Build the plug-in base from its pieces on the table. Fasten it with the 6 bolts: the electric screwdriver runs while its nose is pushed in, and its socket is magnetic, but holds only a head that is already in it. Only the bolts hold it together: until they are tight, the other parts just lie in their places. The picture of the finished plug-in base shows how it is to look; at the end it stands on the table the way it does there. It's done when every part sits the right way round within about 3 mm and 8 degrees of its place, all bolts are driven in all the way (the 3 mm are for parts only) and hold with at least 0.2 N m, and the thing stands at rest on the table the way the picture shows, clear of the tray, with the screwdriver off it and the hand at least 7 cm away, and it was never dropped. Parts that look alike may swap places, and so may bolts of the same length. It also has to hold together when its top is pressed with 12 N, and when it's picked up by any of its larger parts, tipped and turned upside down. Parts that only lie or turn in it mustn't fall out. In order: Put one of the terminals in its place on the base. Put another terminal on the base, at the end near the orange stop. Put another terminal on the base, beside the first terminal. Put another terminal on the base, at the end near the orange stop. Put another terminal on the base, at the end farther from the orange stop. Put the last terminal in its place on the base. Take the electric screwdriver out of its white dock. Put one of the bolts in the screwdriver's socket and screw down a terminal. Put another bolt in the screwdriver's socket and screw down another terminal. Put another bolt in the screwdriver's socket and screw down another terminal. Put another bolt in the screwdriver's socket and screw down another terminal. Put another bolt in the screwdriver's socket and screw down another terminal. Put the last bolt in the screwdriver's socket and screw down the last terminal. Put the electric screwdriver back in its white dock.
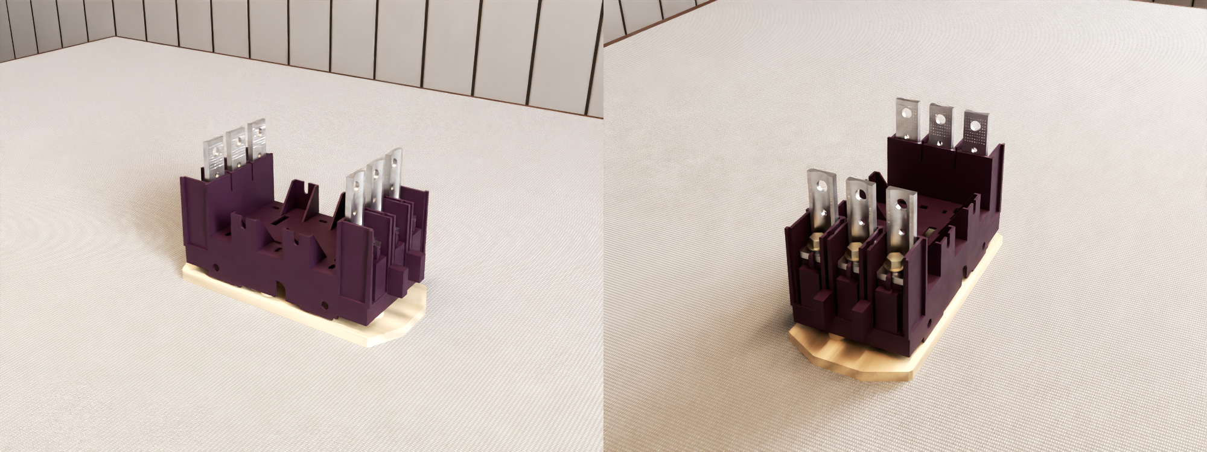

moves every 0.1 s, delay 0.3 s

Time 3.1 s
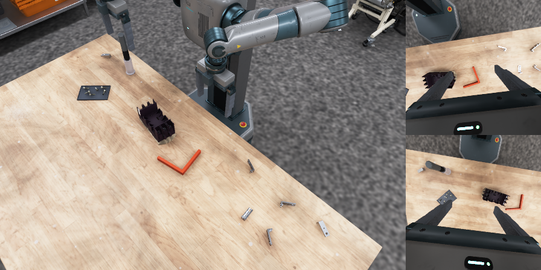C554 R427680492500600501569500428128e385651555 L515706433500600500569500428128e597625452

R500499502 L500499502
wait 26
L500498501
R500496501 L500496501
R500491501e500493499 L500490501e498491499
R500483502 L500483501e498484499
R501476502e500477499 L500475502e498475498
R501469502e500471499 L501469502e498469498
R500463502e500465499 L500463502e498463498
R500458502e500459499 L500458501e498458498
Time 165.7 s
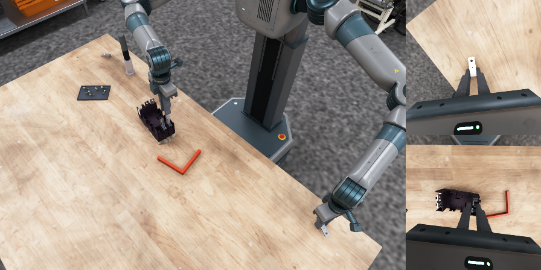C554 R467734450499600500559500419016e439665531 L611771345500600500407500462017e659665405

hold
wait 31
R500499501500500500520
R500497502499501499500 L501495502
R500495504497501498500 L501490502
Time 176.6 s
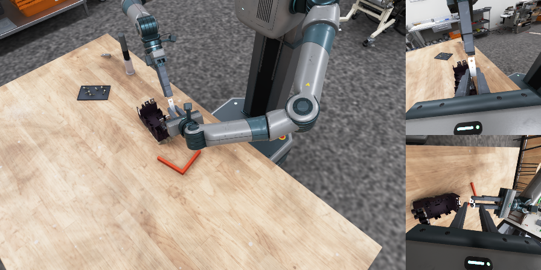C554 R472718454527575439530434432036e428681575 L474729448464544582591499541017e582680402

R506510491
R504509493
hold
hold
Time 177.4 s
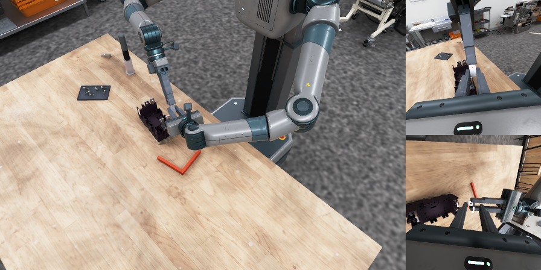C554 R474723449526575440531434431036e429684570 L474729448464544582591499541017e582680402

hold
hold
hold
hold
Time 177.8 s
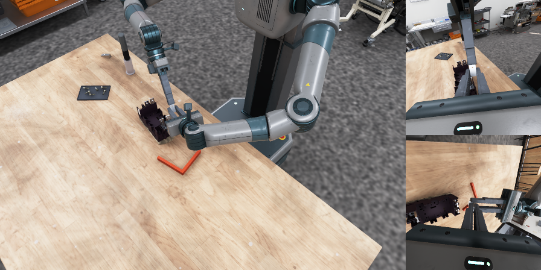C554 R474723449527575440531434431004e429684570 L474729448463543582591499541017e582680402

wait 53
L501499501499500500533
hold
R501498500
hold
L501499500
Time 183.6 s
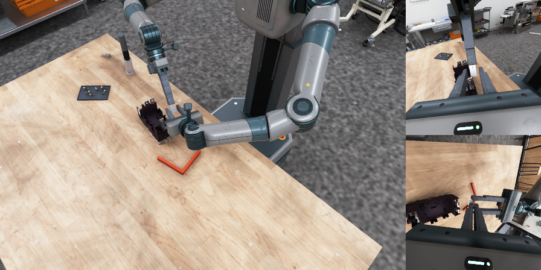C554 R474723450527575440531434431004e429684570 L474728448463544582591500541048e582680402

L502497497
L504495493
R498499502501500501500 L508490485
R494500504503499502500 L512485477
R485502508508498505500 L515480473
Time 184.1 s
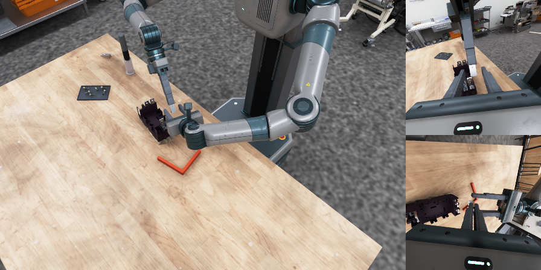C554 R474723449526576440531434431004e429684570 L475728448464544582591500541050e582680402

R476504513513496508500 L516477474
R465505519518494511500 L514479481
R457506524523493513500 L510483488
R449505528526492515500 L507488494
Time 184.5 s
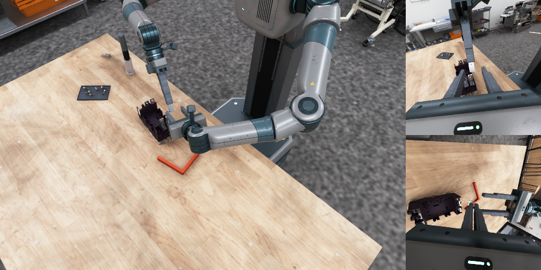C554 R471724451525579444533438429004e429682569 L478724441463544582591500541050e585678401

R446504530528491516500
R446504530528491516500
R449504528527491515500
R457510523522493513500
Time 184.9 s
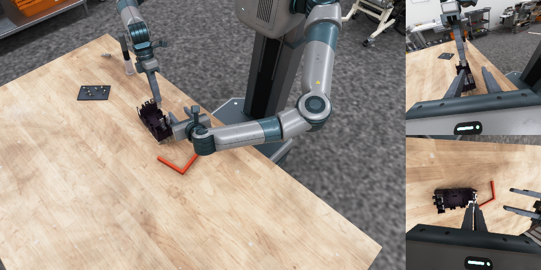C554 R458726458517592466546462420004e427673564 L481719436463544582591500541050e588675399

R467516518517495510500
R479523512511497507500
R488525507
R495523503
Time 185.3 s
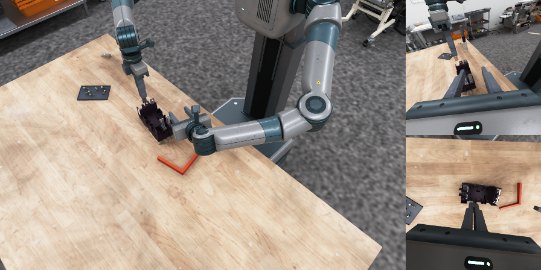C554 R442728465504600493557492418004e428664556 L481719436463544582591500541050e588675399

R499518501
R501512501
hold
hold
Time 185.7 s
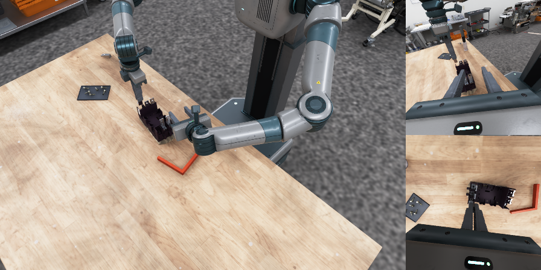C554 R438736467500600500559500419004e429665552 L481719436463544582591500541050e588675399

hold
R500499501
hold
hold
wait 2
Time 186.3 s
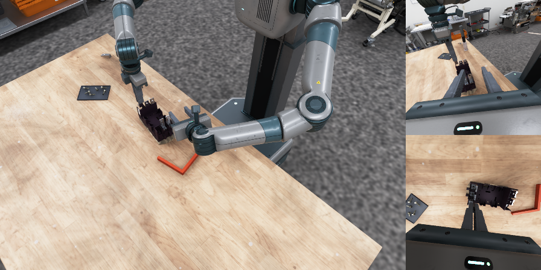C554 R438738467500600500559500419004e429667552 L481719436463544582591500541050e588675399

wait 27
R501500501
R501501501
R501503502
R501505502
R501506502
R500506502
R501507501
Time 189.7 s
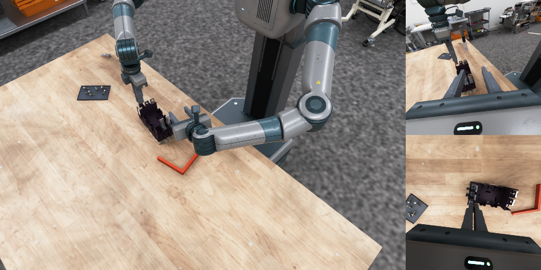C554 R438739467500600500559500419004e429667552 L481719436463544582591500541050e588675399

R501507501
R502507500
R502507500
R502507500
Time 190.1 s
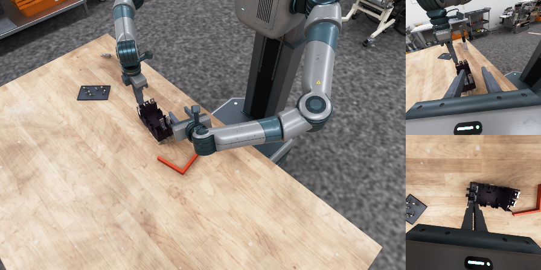C554 R438741468500600500559500419004e430668552 L481719436463544582591500541050e588675399

R502507500
R502506500
R501505501
R501503501
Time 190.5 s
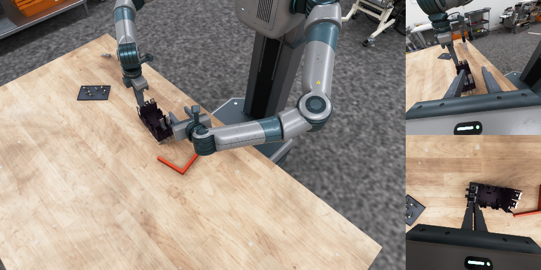C554 R439744468500600500559500419004e430669552 L481719436463544582591500541050e588675399

R501502501
hold
R500501501
hold
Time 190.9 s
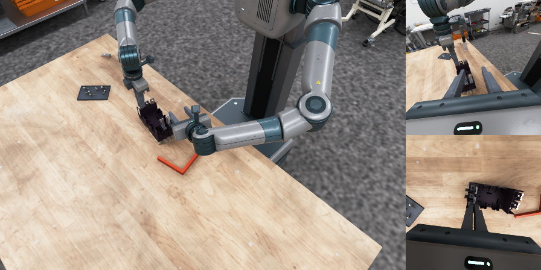C554 R439746467500600500559500419004e430670552 L481719436464544582591500541050e588675399

R500501500
hold
R500500500
R501501501
R501502501
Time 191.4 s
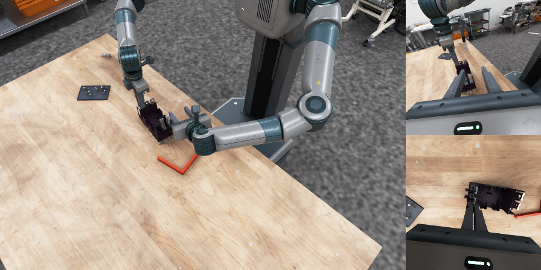C554 R439746467500600500559500419004e430671552 L481719436463544582591500541050e588675399

R501503501
R501504501
R501504501
R501505501
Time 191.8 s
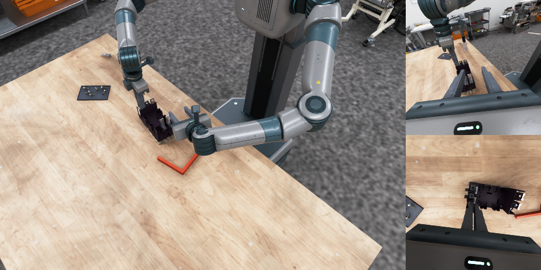C554 R439747467500600500559500419004e430671552 L481719436464544582591500541050e588675399

hold
R500499501
hold
hold
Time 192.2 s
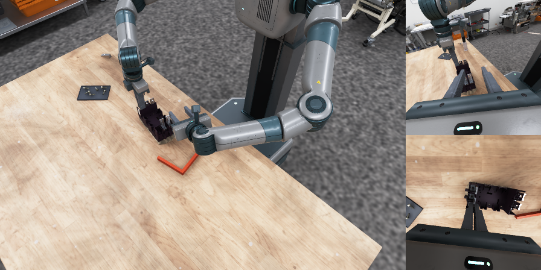C554 R439747467499600500559500419004e431671552 L481719436463544582591500541050e588675399

hold
hold
hold
hold
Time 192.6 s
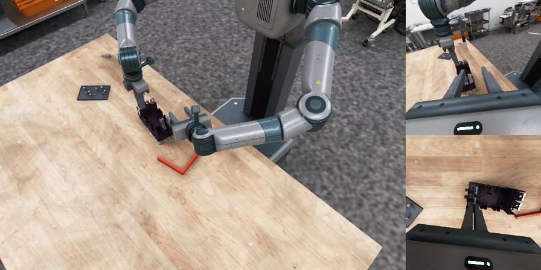C554 R439747467500600500559500419004e431671552 L481719436464544582591500541050e588675399

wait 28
R501499501500500500514 L502499501499500500500
R501499501500500500512 L504500501496500499500
R501497501 L509501501490501497500
R501492500 L515503501483502495500
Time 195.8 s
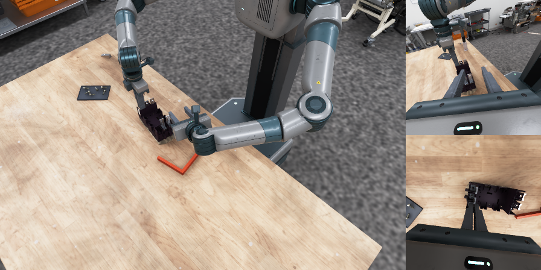C554 R438747467500600500559500419004e430671552 L481719436463544582591500541050e588675399

R501483501 L523505500474503492500
R501471502500502500500 L531507499466504489500
R501461506500507500540 L536507498460505487500
R501454512500517500540 L540507497457506486500e497435495
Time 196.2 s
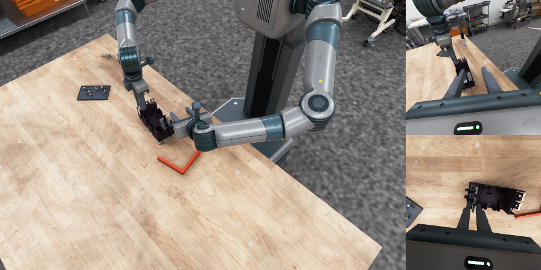C554 R439747467500600500559500419016e430671552 L483719436465551578592501540050e590671398

R501454519500527500540 L540505495456507485500
R501456523500536500514 L539503493458507485500
R501460526500541500500 L535501493462506486500
R502462527500543500500 L530500494468505488500
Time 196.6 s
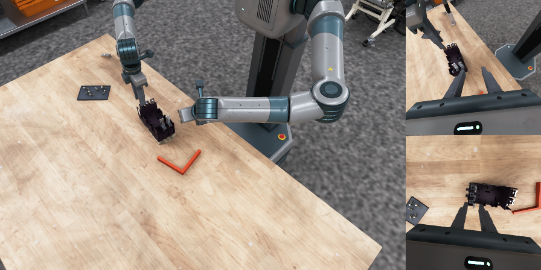C554 R439737468500600500553500415048e429666553 L493722436477581554594504535050e593655395

R502463528500544500500 L524499495475504490500
R503465528500545500500 L517499497482503493500
R502466529500546500500 L511499498489502495500
R501468529500547500500
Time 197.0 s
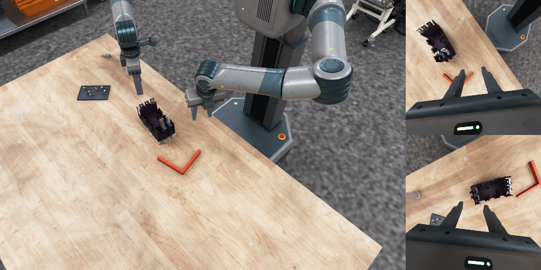C554 R439724476499600500516500401062e426660560 L505723434493598517596502527050e588638396

R501470530500547499500 L503499500497501499500
R501471530500548499500
R502473530500548499500 L501499501
R502477531501549500500
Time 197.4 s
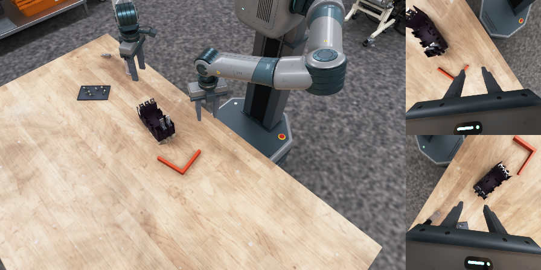C554 R440713484499600500467500406062e424656567 L509723433500600501597500524050e584633398

R502479531501549500500
R502481531501549500500e498488525
R501482531500549500500e498478528
R502482531500550500500
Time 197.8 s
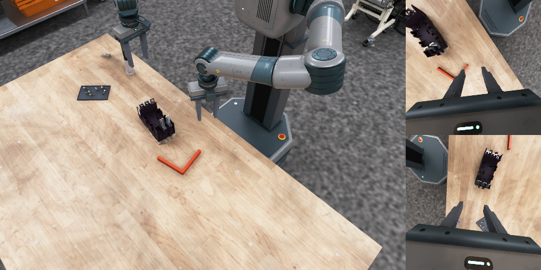C554 R440705493500600500424500435062e423653575 L509723433500600500597500524050e583633398

R502484532500550500500e500480529
R502484532500550499500 Le499503501
R501484531500550500500e501489528
R502487531500550500500
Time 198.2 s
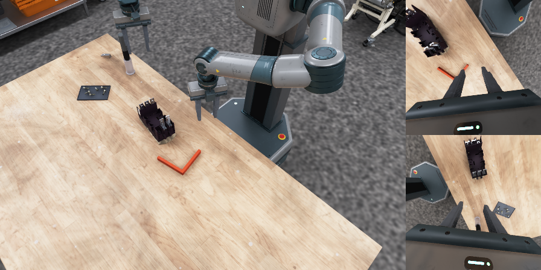C554 R440699503499600500402499482062e422647584 L509723433500600500597500523050e583632398

R503489531500550500500
R502492531500551500500
R502495532500551499500
R501497532500551499500
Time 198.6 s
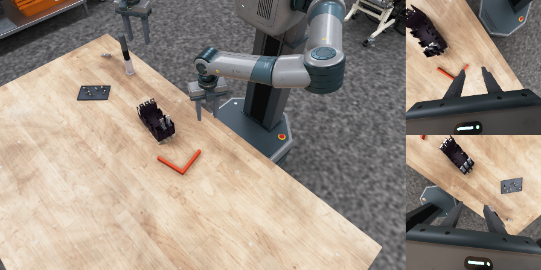C554 R440695513500600500406500535062e422644594 L509724433500600500597500524050e583632398

R501499532500551499500e506497530
R502502532501551500500
R503504531501549500500
R503505529501547500500
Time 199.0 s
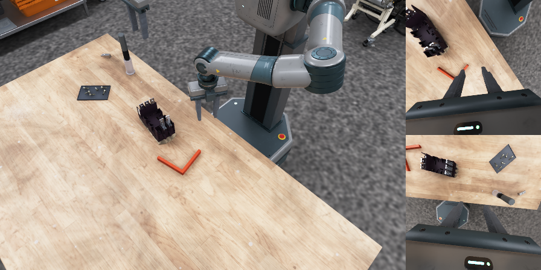C554 R440693522500600500439500579062e423643604 L509723433500600500597500523050e583632398

R502505526500542500500
R502505522500535500500
R502504517500527500500
R502503512500519500500
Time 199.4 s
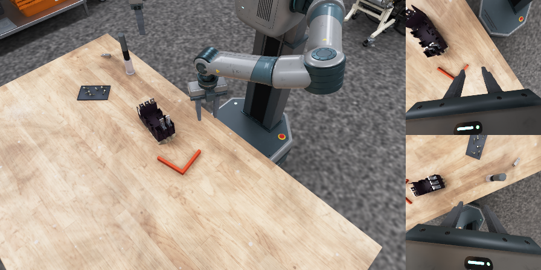C554 R440694532500600500488500599062e425642614 L509723433500600500597500524050e583633398

R502502507500513500500
hold
hold
R501499501
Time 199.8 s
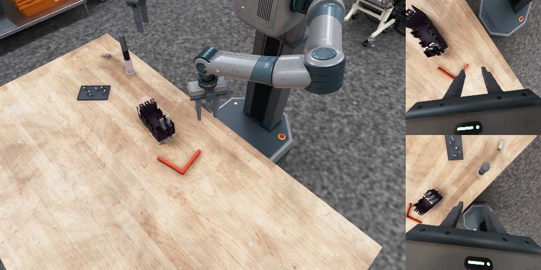C554 R441696538500600500522500598062e427643620 L509723433500600500597500524050e583633398

hold
hold
hold
hold
hold
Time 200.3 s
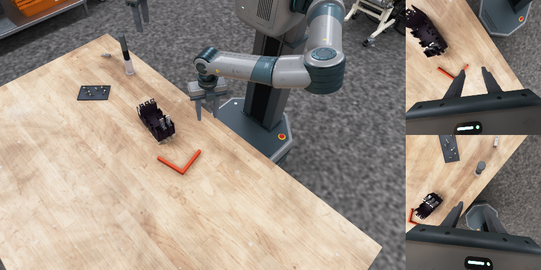C554 R441696539500600500528500596062e428643622 L509723433500600500597500524050e583633398

B501495500
B503485500
B506473500
B509462500
B511452500
B513444501
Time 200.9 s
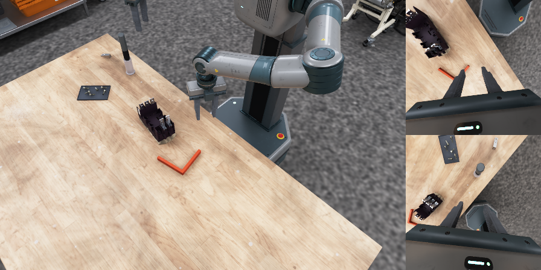C554 R439696540500600500528500596062e426643623 L507723434499600500597501524050e581633399

B515439501
B516435501
B515433500
B515433500
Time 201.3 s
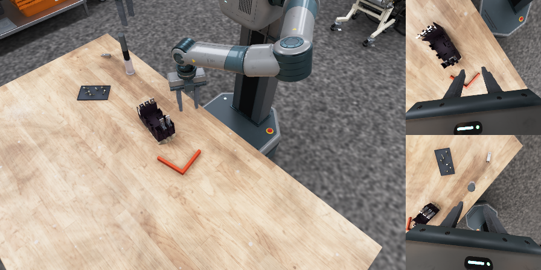C554 R420696552500600500528500596062e410643633 L488723447500600500597500524050e565633410

B515436500
B514441501
B512448501
B510456500
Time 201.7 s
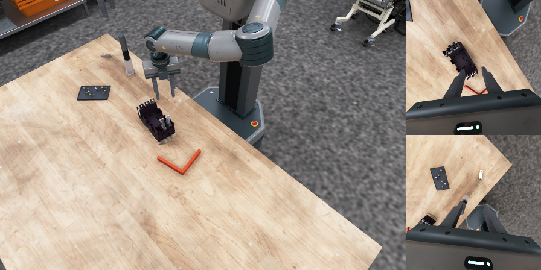C554 R396696568500600500528500596062e386643648 L465723462500600499597500524050e542633425

B508466500
B505477500
B503489500
hold
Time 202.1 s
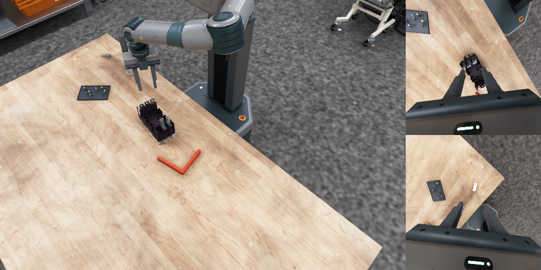C554 R378696579500600500527500596062e367643660 L447723474500600499597500524050e523633437

hold
hold
hold
hold
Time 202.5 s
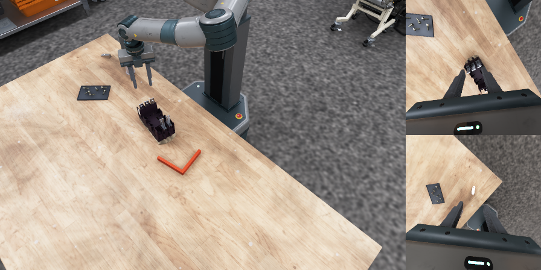C554 R375696581500600500527500596062e361643664 L443723476500600499597500524050e518633441

hold
hold
hold
hold
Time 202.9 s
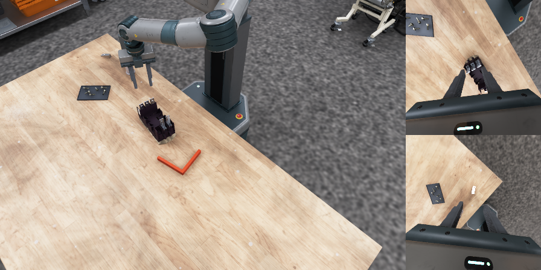C554 R375696581500600500527500596062e362643664 L443723476500600499597500524050e518633441

hold
hold
hold
hold
hold
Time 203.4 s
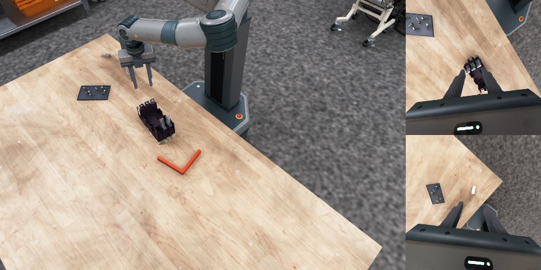C554 R375696581500600500527500596062e361643664 L443723476500600500597500524050e518633441

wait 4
R502500500500500500488
R502504500
R502510501
R502520501
R502532501
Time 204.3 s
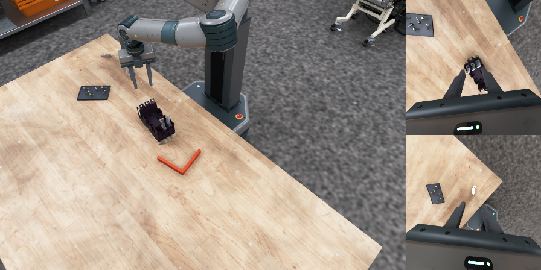C554 R375696581500600500527500596050e361643664 L443723476500600500597500524050e518633441

R503545500
R503555500
R503562501
R502566502
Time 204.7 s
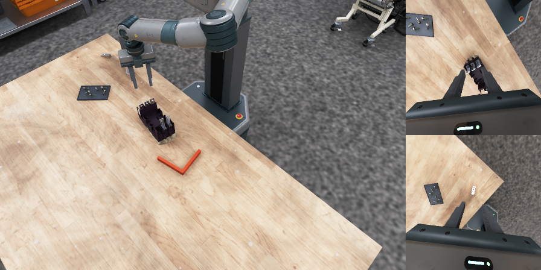C554 R375703581500600500527500596050e362646664 L443723476500600500597500524050e518633441

R502568501e501524499
R501568500
R502568499
R502565499
